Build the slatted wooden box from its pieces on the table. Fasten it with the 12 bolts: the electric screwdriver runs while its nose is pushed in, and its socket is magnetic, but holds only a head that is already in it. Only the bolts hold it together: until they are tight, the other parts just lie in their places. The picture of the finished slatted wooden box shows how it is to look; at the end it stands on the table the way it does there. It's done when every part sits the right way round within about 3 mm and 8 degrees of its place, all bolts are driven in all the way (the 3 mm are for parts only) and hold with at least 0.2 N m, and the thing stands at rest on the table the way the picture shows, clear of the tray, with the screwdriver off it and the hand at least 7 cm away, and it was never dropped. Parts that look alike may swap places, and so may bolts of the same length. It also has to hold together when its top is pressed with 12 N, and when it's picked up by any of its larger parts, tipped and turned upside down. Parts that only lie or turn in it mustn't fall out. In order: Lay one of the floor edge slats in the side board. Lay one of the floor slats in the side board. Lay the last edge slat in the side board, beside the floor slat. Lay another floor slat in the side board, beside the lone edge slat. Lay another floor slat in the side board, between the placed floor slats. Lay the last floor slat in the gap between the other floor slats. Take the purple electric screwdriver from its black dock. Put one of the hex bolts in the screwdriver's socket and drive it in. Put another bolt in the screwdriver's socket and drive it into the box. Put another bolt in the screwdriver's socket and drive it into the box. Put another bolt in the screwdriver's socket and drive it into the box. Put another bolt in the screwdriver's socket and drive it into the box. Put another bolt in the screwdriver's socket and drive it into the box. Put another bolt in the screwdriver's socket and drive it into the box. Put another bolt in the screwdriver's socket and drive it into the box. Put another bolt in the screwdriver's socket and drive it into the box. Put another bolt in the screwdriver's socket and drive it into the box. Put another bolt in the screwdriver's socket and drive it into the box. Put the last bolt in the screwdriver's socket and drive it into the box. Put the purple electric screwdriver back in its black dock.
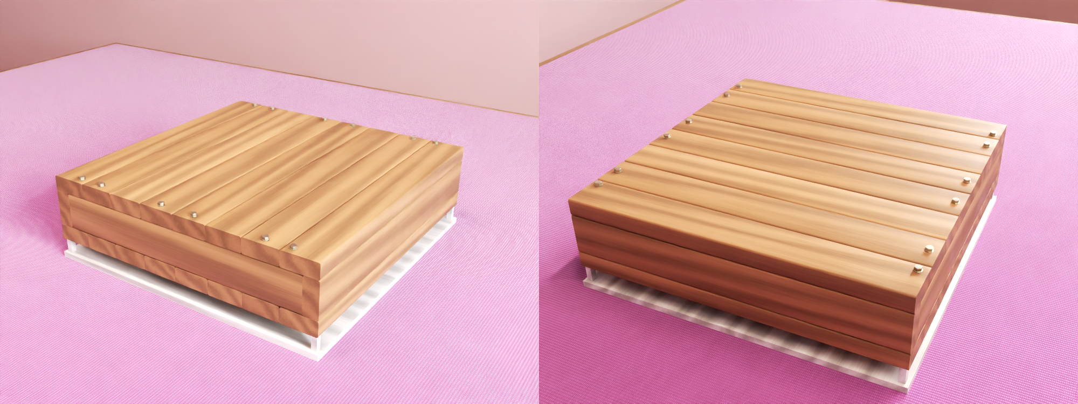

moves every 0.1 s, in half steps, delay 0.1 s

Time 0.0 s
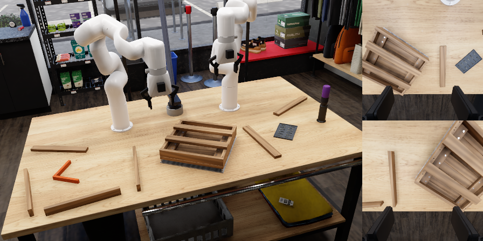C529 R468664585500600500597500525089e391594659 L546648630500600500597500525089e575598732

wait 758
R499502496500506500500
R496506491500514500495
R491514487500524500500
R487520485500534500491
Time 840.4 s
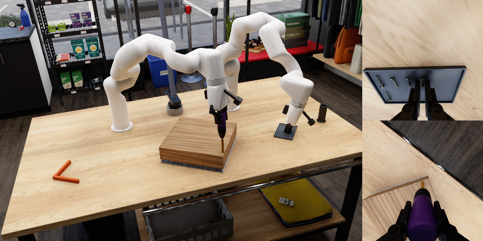C529 R532669557511599491437500422036e441616628 L626729624482598511452500412004e583602678

R498470500
R500460498
R502462499
R502484500
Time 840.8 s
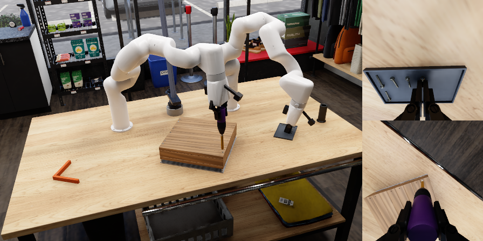C529 R532663557511599492437501422036e443618627 L626729624482598511452501412002e582602678

hold
hold
hold
hold
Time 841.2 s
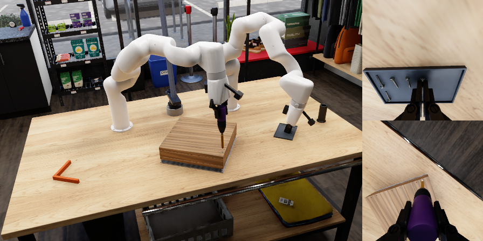C529 R532663557510599492437500422036e444619627 L626729624482598511452500412002e582602678

hold
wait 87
R500496502 L498498500
R494494509500502498500 L499486498
R487490519501506496500 L497472497
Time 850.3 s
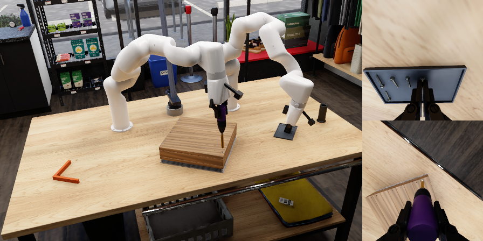C529 R532663557510599492437501422036e443618627 L626729624482598511452501412002e582602678

R477486534502510492500 L487462493495508503500
R468484548505512489500 L473462491492520508500
R458476560505516487500 L453468482488534514500
R452472569506518485500 L440476477483544518500
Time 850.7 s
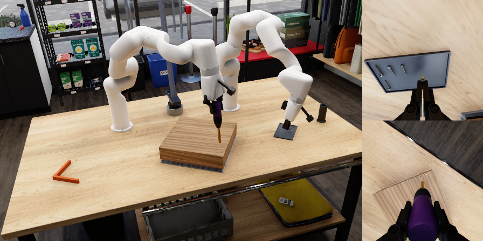C529 R528661564515599493433505426036e435608633 L623722623480598509446497416002e580599682

R451470574506518483500 L430484475480548522500
R446472569508520485500 L432484475478548521500
R451474558507518487500 L430482475476550521500
R463478549507514489500 L430480475474550520500
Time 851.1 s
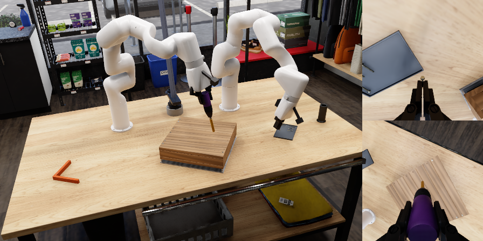C529 R516655579526596495424517438036e419597648 L608718617467594504421475443002e577598684

R474486537506510493500 L432478475475548519500
R480488524503506495500 L430480475473546518500
R489492510 L428482476471544518500
L428480476469544519500
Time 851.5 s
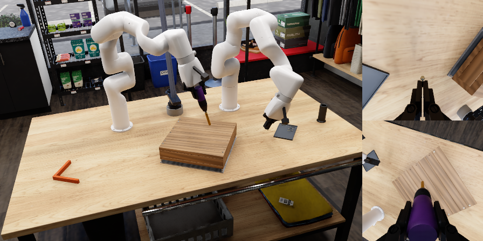C529 R511652586530595496421523443036e411593657 L594714612456590500412457479002e575597686

L430478475469546517500
L432480473467546517500
L435480472465542516500
L431482473463542516500
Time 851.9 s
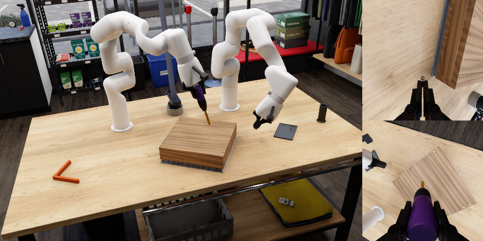C529 R511652586531595496421523443036e411593658 L579709606445583496418447519002e573596686

L429482472463540516500
L432482475462538513500
L434482475460538513500
L432482477457538514500
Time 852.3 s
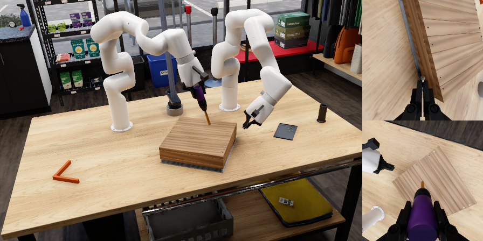C529 R511652586530595496421523443036e411593658 L565705601435576492434449555002e572596686

L428482474457538514500
L428482474456536512500
L430482475454534511500
L436482476454532511500
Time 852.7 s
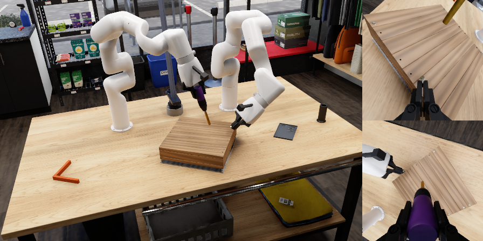C529 R511652586530595496421523443036e411593658 L550702596426566489457466584002e572597684

L435484478454530511500
L433486477456530512500
L438496483467522508500
L444500486478514505500
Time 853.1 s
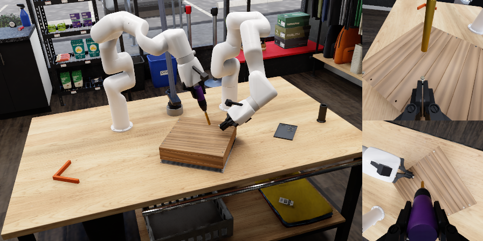C529 R511652586530595496421523443036e411593658 L536699591418556487479492597002e572598681

L449504489487506503500
L463504491
L483504494
hold
